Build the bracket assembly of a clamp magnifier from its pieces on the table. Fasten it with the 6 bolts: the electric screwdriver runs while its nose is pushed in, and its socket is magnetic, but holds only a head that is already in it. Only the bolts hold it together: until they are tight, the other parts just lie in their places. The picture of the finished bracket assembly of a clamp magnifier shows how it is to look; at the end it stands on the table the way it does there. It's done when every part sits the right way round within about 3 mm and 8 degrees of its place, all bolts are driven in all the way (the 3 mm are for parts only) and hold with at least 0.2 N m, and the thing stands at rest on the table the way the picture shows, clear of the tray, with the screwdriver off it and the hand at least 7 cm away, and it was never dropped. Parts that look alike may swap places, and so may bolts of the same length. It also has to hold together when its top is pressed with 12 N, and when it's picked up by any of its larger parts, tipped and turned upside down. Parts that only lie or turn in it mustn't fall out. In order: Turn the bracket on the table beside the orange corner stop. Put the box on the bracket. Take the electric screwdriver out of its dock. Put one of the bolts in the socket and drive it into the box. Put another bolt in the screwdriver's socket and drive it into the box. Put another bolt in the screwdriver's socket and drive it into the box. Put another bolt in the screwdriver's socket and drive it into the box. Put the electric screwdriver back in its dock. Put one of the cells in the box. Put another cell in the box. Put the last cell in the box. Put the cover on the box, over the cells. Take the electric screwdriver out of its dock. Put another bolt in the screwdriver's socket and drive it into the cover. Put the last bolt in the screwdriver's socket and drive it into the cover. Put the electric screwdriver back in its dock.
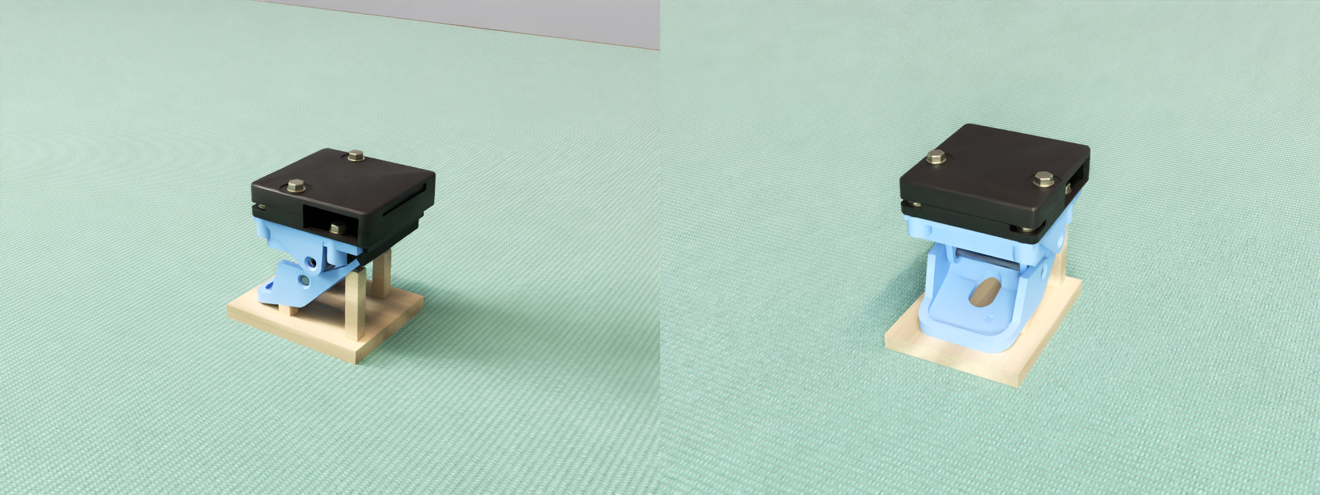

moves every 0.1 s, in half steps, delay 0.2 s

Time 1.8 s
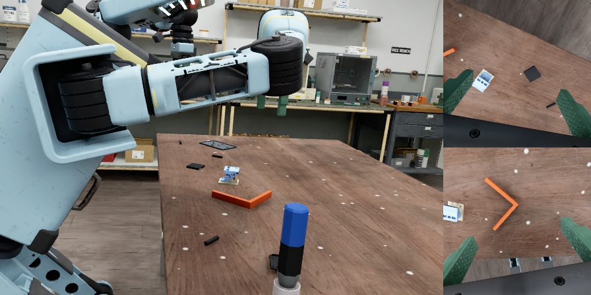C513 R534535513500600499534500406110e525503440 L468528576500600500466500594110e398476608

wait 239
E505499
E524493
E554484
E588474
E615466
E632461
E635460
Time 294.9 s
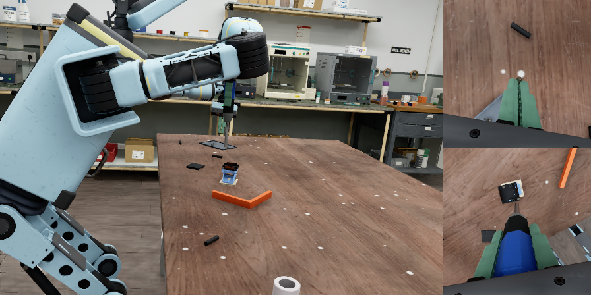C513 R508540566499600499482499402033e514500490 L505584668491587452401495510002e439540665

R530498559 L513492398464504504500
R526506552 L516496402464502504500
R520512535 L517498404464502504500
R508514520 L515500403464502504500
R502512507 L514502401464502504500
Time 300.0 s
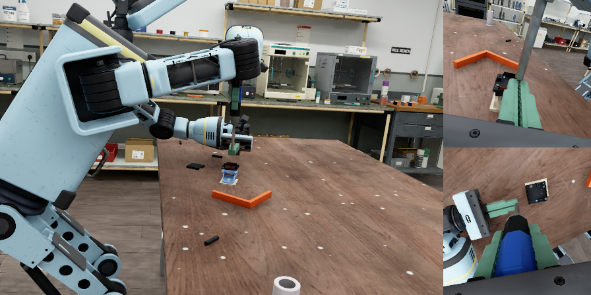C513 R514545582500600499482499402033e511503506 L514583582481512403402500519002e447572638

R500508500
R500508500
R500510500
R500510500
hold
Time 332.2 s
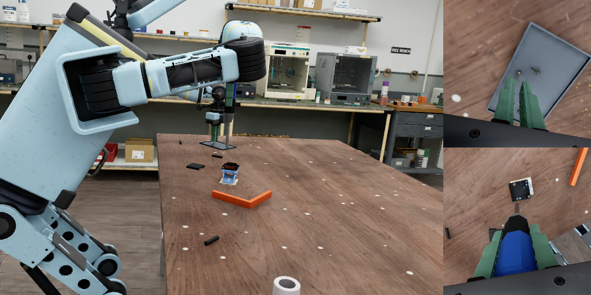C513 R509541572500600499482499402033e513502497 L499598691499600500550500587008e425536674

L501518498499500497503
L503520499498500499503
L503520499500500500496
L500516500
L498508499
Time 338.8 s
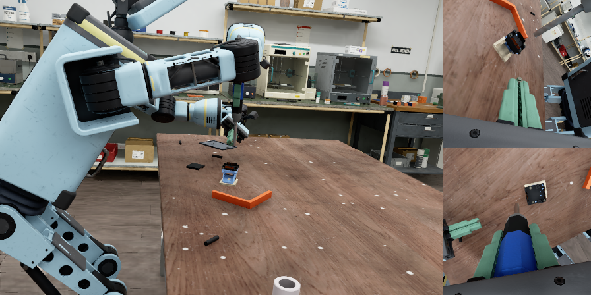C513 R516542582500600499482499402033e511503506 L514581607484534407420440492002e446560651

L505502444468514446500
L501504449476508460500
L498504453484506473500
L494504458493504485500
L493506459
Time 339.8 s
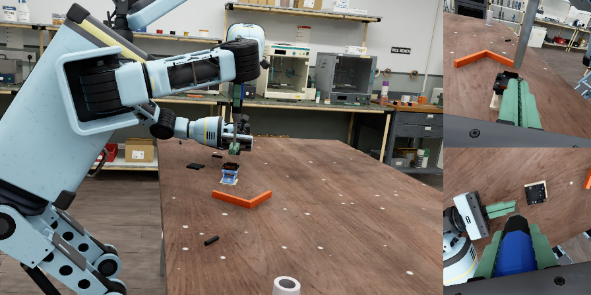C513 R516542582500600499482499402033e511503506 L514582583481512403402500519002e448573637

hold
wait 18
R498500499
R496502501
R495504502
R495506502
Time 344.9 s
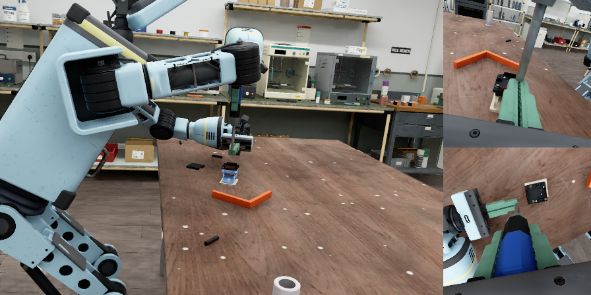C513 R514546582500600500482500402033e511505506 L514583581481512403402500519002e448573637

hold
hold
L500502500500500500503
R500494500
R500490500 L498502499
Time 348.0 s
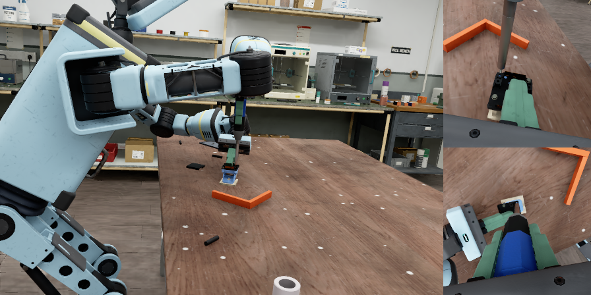C513 R517553562500600499482499402033e517510486 L512590567483547414402501519000e449571639

hold
hold
hold
hold
hold
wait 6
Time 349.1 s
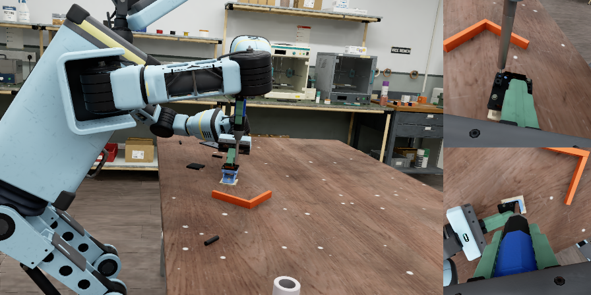C513 R517553562500600499482499402033e517510486 L512590567483547414402501519000e449571639

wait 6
R502500501
R502502501
R503506499
R503508499
R503506499
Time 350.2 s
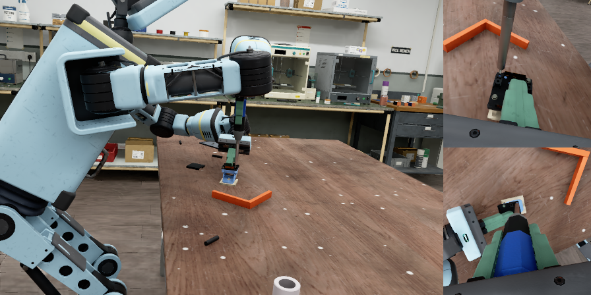C513 R517553562500600499482499402033e517510486 L512590567483547414402501519000e449571639

R502504501
R500506500
R499508502
hold
hold
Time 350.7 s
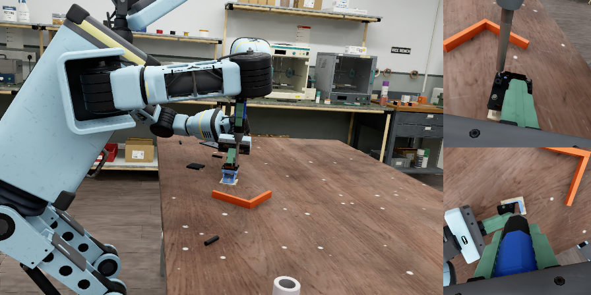C513 R517555562500600499482499402033e517511486 L512590567483547414402501519000e449571639

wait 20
R502504501
R502500501
R502496501
hold
hold
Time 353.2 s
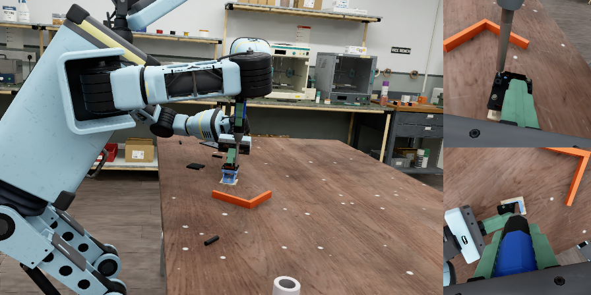C513 R517554562500600499482499402033e517511486 L512590567483547414402500519000e449571639

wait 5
R499498502
hold
R501500503
R502502501
R500504500
R500504500
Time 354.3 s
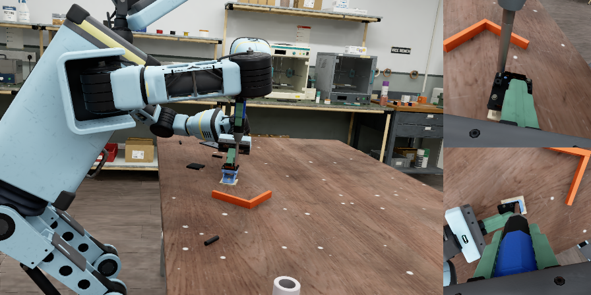C513 R517555562500600499482499402033e517511486 L512590567483547414402500519000e449571639

R502504501
R502504501
hold
hold
hold
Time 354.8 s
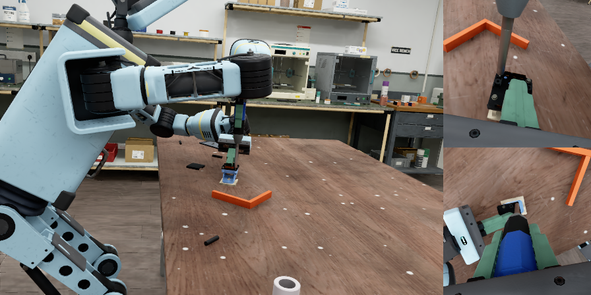C513 R517556562500600499482499402033e517511486 L512590567483547414402500519000e449571639

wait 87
R500500500
R500504500
R502510501
R502512501
R502512501
hold
hold
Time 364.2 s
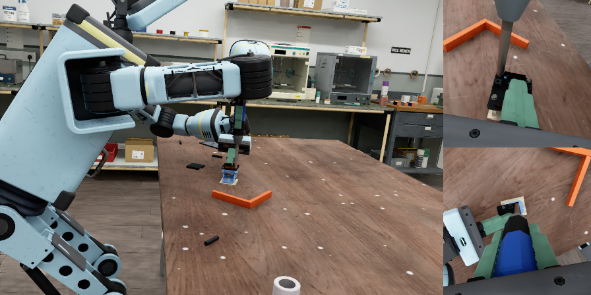C513 R517557562500600499482499402033e517512486 L512590567483547414402501519000e449571639

hold
hold
R502510501
hold
hold
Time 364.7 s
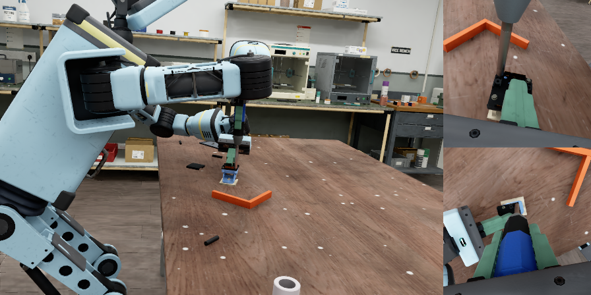C513 R517557562500600499482499402033e517512486 L512590567483547414402501519000e449571639

hold
hold
R500510500
hold
hold
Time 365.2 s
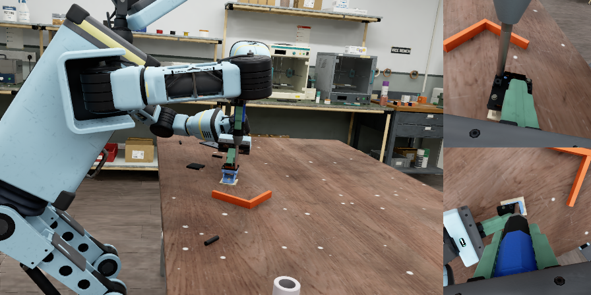C513 R517557562500600499482499402033e517512486 L512590567483547414402501519000e449571639

hold
R502510501
hold
hold
hold
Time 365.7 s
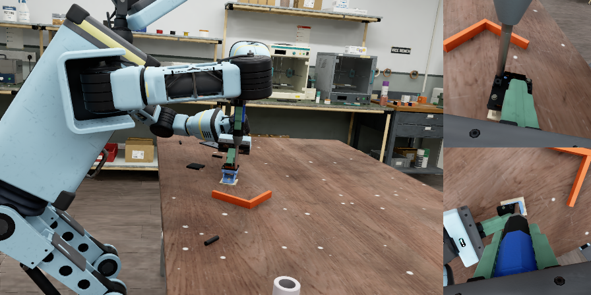C513 R517557562500600499482500402033e517512486 L512590567483547414402501519000e449571639

hold
hold
R502510501
hold
hold
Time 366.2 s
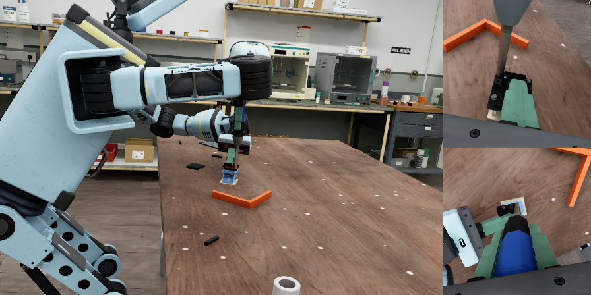C513 R517557562500600499482499402033e517512486 L512590567483547414402501519000e449571639

hold
hold
hold
R502510501
hold
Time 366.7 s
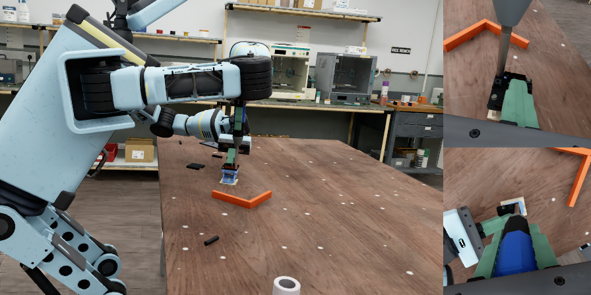C513 R517558562500600499482499402033e517512486 L512590567483547414402501519000e449571639

hold
hold
hold
R502510501
hold
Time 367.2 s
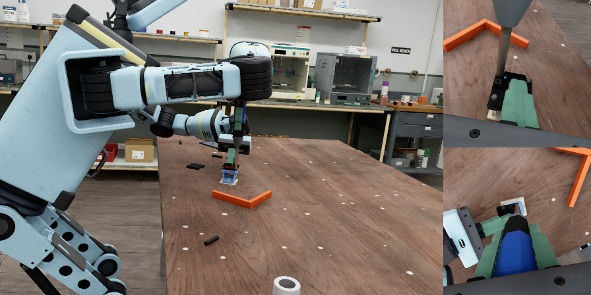C513 R517558562500600499482499402033e517512486 L512590567483547414402501519000e449571639

hold
hold
hold
R500510500
hold
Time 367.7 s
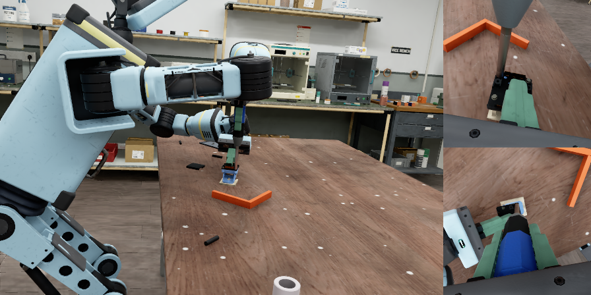C513 R517558562500600499482499402033e517513486 L512590567483547414402501519000e449571639

hold
R501510503
hold
hold
hold
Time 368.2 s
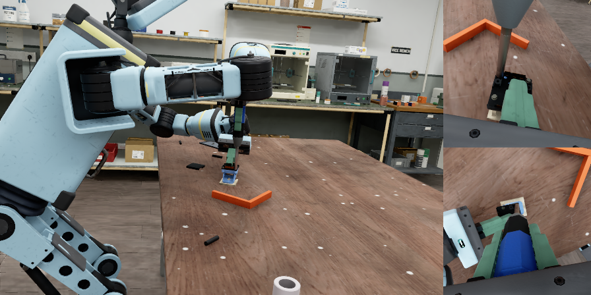C513 R517558562500600499482499402033e517513486 L512590567483548414402501519000e449571639

hold
hold
Re506590513
Le497498501
hold
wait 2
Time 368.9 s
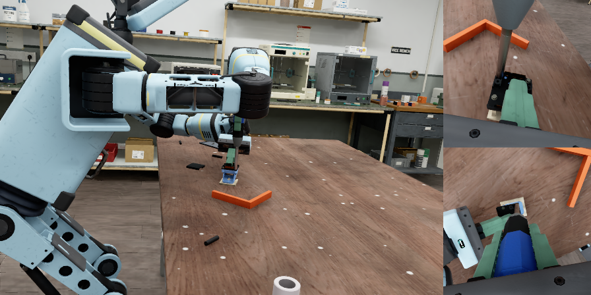C513 R517558562501600499482499402033e518523488 L512590567483547414402500519000e449571639

hold
R502508501
Re501496496
R502502501501502503500
R501496503502504501500e499482496
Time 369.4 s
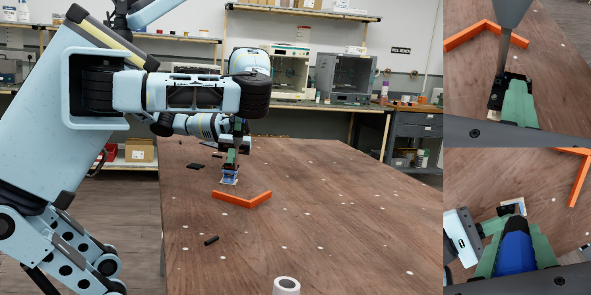C513 R517558562500600499482499402033e518523488 L512590567483547414402501519000e449571639

R501484503500508500500e497466497
R503472503500510500500e497456497 L499514502
R502452501502512501500e495446496 L499510502e499500502
R499446497500512500500e491444495 L499502504
R504442489500512500500 L501488509
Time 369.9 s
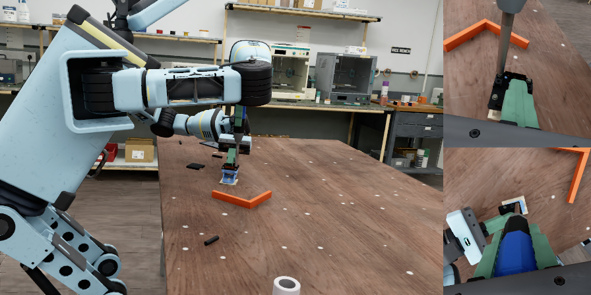C513 R517554562500600499476499403033e517515487 L512590567483547413402500519000e449571639

R502454475499514502500e493460478 L502472520
R503462455500514500500e491456452 L505458534503500499500
R504480436500514500500 L506458544505500498500
R505494419500514500500 L503464558510502495500
R507502407500512500500e493504411 L499472574517504493514
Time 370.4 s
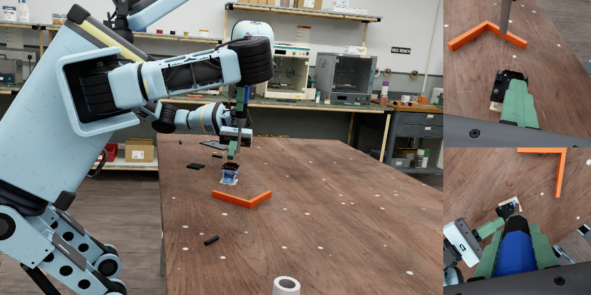C513 R518542555500600499464499407033e515502481 L513583573483550415402500519000e449568642

R507506403500512500500 L491486586525504490509
R505506402500512500500 L484498594532504488520
R503506401497514501500 L482504598536506487500
R503504401497514501500e471510409 L484502600538508488532
R505504402500512500500 L483504602538508488500
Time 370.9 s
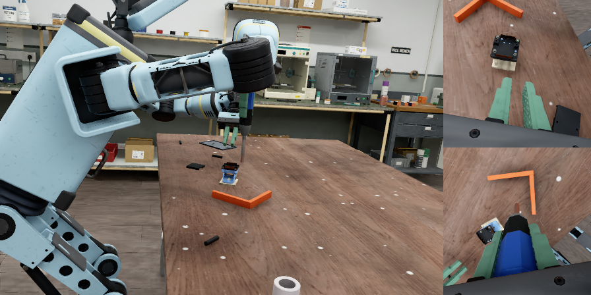C513 R520543529500600500452500412033e513504456 L511579596486569429403504523023e446558652

R505508402500512500500 L480506603539508486521
R506512405499514502500 L477516600538508488500
R508508405500514500500 L479520601538510488503
R508508401498512499500 L481532591538510490500
R509506397498514499500 L485540579537508492500
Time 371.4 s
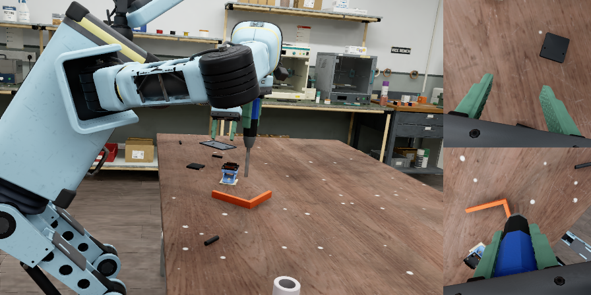C513 R521545502499600500441500419033e503509432 L506581624492591459405506532065e438548663

R506506398500514500500 L490546564535508491500
R505506402500514500500 L493548550532508492500
R505506402499512502500 L495540532527506495500
R504506404499512502500 L498530516520504497500
R506506405498514499500 L502520507511504498500
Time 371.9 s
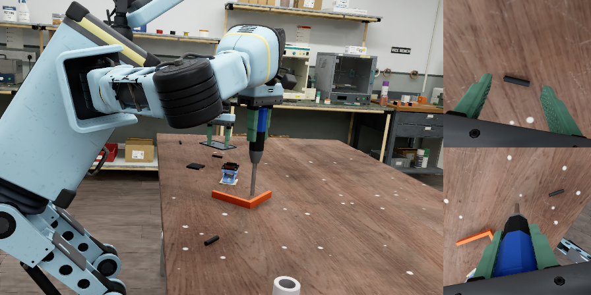C513 R523548474500600500431500427033e486516413 L502592643498600491409501541064e430546668

R507506403498514499500 L501510503505502498500
R507504403500512500500e446520472
R507502403500512500500
R505500402498514499500
R504498404498514499500e461514484
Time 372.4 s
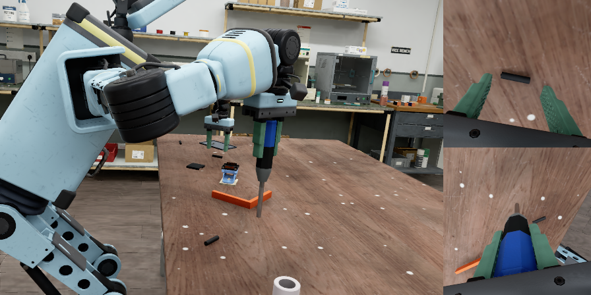C513 R525550447499600500423499436033e469521403 L503596644500600499410500543064e430548668

R504498406500512500500
R506498406500512500500
R507492407498514499500
R507486407498514499500
R505478419500512500500
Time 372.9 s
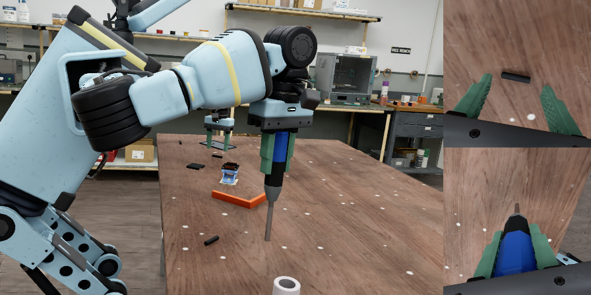C513 R527550420499600500416499446033e459524399 L503596644500600499409500543064e430549669

R505472432500510500500
R505470438498508499500e502480501
R505472438498510499500e500470500
R506474434498512499500 Le502502501
R506484434500512500500e511482506
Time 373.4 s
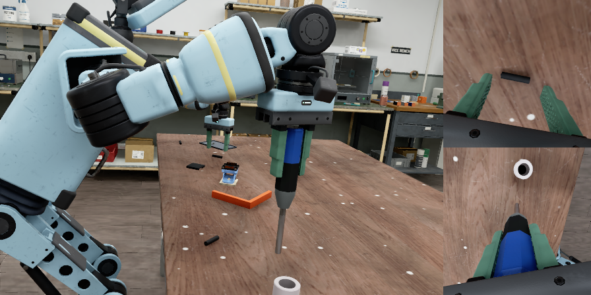C513 R528543399499600500410500455033e458522398 L503595644500600499410500543064e430548668

R506486434500512500500
R505494449499510497500
R505504468498506499500
R502502482
R500500494500502500500
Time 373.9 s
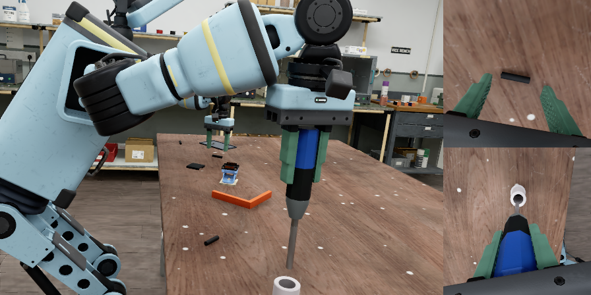C513 R529541383500600500406500465033e460518399 L503596644500600499410500543064e429547668

R499498497
hold
hold
R499498502
hold
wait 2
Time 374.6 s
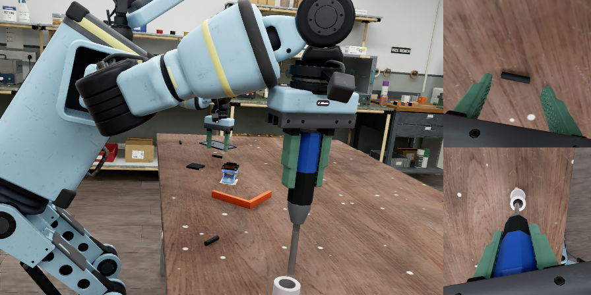C513 R529542381500600500406500466033e461518399 L503596644500600499410500543064e429548668

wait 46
R500502500
R497512501
R495522502
R495534502
R497546501
R498554499
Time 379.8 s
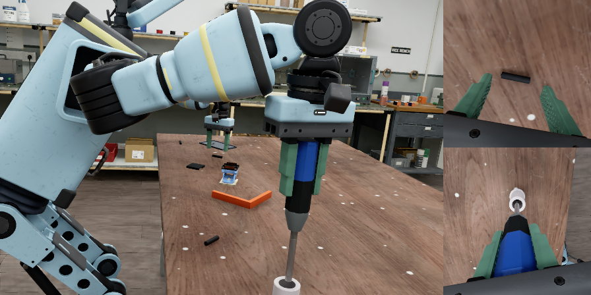C513 R529546382500600500406500466032e458518399 L503596644500600499410500543064e429548668

R498560499
R498560499
R498554499
R500538500
R499526502
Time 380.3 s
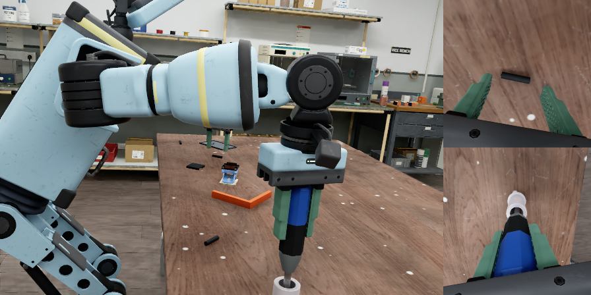C513 R528563381500600501406500466033e453517397 L503596644500600499410500543064e429548668

R499516502
R500510500
R500506500
hold
R498502499
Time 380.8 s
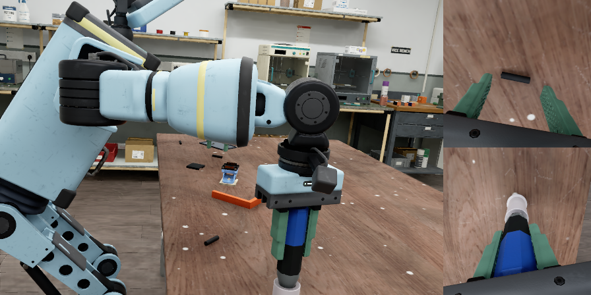C513 R529569382500600501406500466033e452517397 L503596644500600499410500543064e429547668

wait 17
L500502500
L503508499502500501495
L505518498502498501500
L505526498500498500488
L502526501
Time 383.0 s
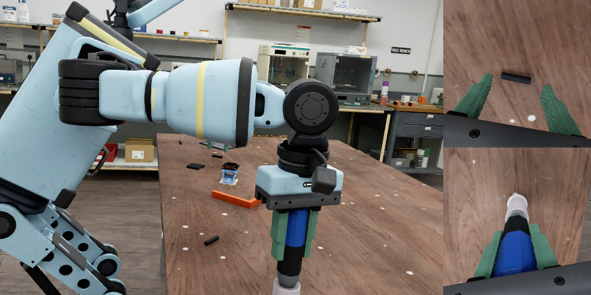C513 R529569382500600501406500466033e452517397 L503597644499600500409500542059e430548668

L500520500
L500512500
L500506500
hold
L498500499500500500503
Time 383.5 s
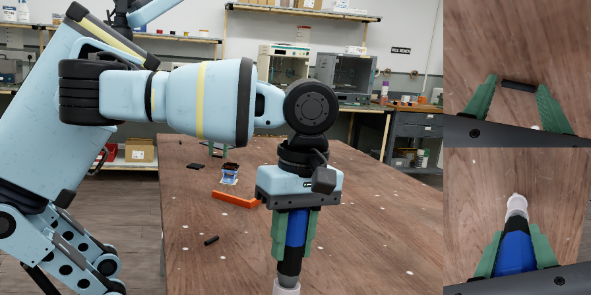C513 R529569382500600501406500466033e452517397 L504603644499600500409500542052e430550667

L498500499500500500477
L500500500
hold
hold
hold
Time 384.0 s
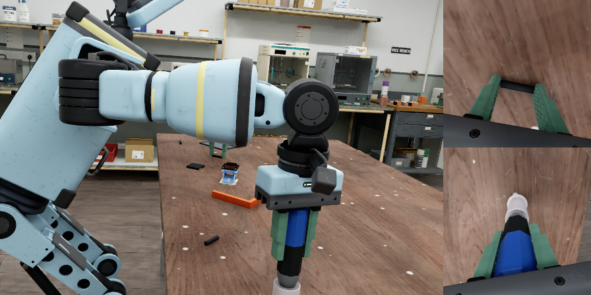C513 R529569382500600501406500466033e452517397 L503603644499600500409500542043e430550667

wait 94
R498504499499500502524
L501498498
R500502500 L501492498
R502496501 L501482498
R500488500 L500472494500504500500
R500476500 L504460482500512500500
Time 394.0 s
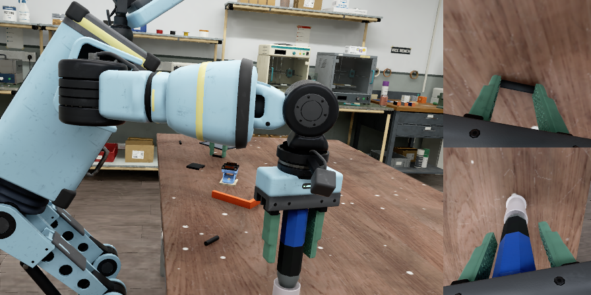C513 R528570381499600500406500466057e452517397 L504602644499600500409500542043e430550667

R500460500e504506501 L507448468500520500500
R499440502 L508440454500528500500
R499426504 L506440441499534502500
R498424506 L510446429499538502500e540472478
R495438513500498500500e512502502 L512462419500540500500e542464477
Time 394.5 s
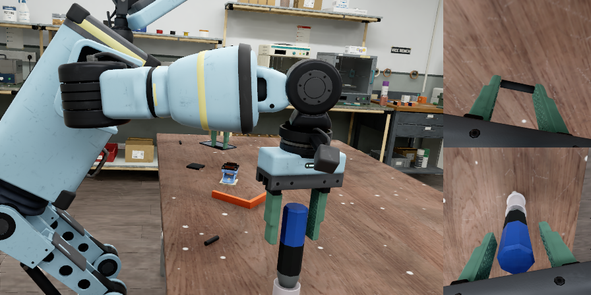C513 R528560382499600500406500466057e453517398 L505590637500600500416500555043e434547666

R490462528501494503500 L511474410500540500500
R483486547501490503500 L509488408500540500500
R478506562503490503500 L511496410500540500500e547486464
R475516576503488503505e466478494 L510502412500538500500e545476463
R473518588505486504500 L513502409498538499500
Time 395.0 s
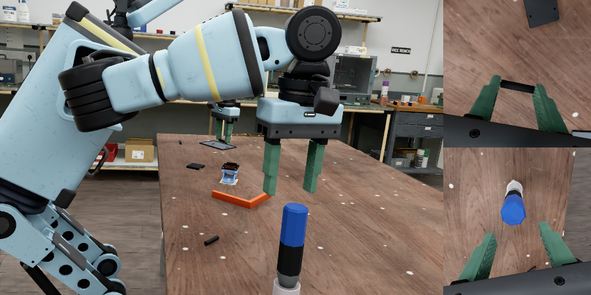C513 R526546388499600501407499462057e454517398 L508580614499600500443499582043e447540659

R471514594505486504503 L514500405497540501500
R470508596505486504500 L513498403499540502500
R471502594505486504500 L513494405500542500500
R471498589505488504500 L512496411499540497500
R469500587505488504504 L510500423498538499500
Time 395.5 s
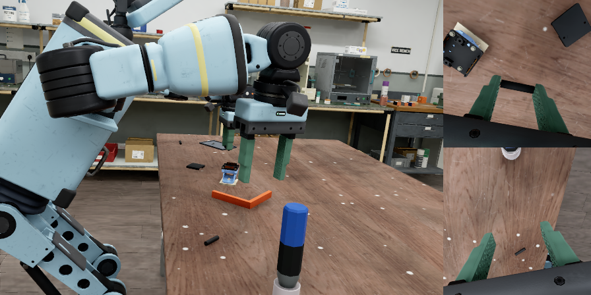C513 R518550412495600503413497451060e446513397 L511580588498600500477499597043e460537644

R471506589507486505500 L506506441500536500500
R472516586507486505500 L505512462500530500500
R473532575505486504500 L503516480498522499500
R476550562505486504500 L501516492498514499500
R481568548507486505500 L499510497
